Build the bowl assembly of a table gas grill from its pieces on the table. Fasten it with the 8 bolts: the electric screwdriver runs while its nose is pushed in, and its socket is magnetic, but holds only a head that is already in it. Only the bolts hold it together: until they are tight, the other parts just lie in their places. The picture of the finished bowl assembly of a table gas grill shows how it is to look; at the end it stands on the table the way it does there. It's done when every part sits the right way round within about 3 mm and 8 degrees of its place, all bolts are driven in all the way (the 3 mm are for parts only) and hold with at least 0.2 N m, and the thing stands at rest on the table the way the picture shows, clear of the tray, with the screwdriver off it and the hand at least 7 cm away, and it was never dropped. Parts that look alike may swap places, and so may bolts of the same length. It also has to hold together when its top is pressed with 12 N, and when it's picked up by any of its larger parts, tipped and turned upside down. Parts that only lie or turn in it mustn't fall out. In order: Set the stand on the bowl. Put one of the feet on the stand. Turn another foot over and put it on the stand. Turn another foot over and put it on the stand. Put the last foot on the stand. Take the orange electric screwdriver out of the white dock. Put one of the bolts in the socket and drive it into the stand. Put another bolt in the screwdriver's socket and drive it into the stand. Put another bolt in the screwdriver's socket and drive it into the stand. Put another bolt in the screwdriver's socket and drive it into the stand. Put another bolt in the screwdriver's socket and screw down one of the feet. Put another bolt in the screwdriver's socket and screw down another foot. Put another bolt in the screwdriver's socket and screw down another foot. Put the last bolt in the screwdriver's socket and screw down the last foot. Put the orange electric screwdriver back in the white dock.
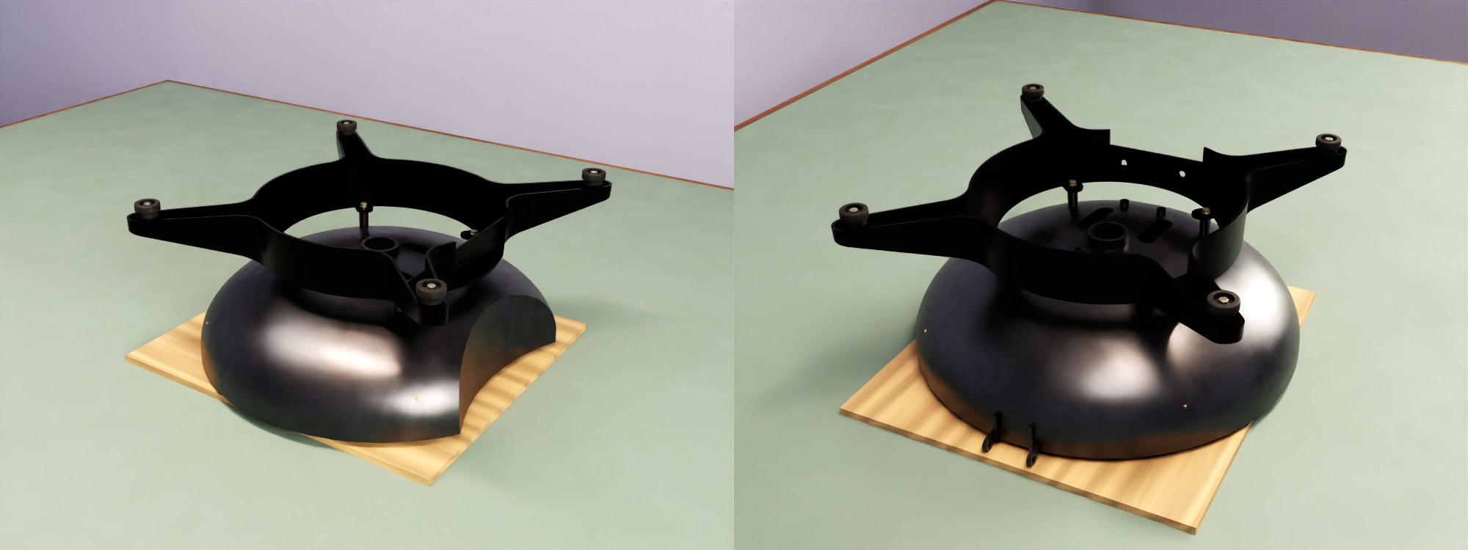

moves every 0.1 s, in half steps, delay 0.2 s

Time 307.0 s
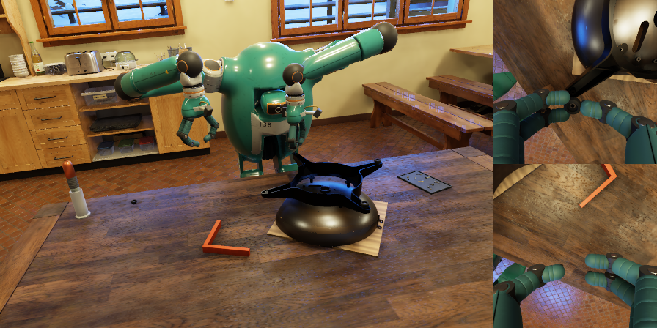C524 R458592500500600500422500437023t500480629i512520631m488519631e399553541 L532610524501600501464502407010t500514629i512486630m488487630e602531541

L500522500511500499500
L500518500
L498514501502500499500
L499510498
hold
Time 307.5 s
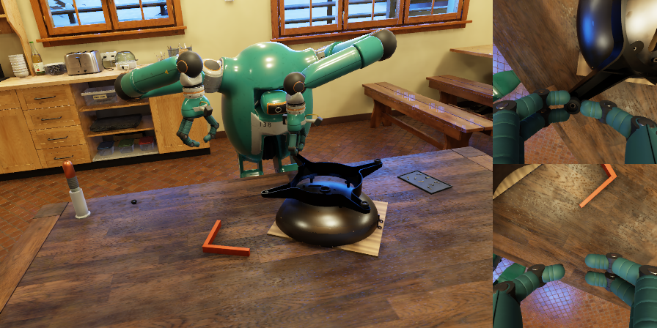C524 R458592500500600500422500437023t500480629i512520631m488519631e399553541 L533615525501600509464509407010t500514629i512486630m488487630e601536539

hold
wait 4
L499502503
L499504503
hold
L500504500
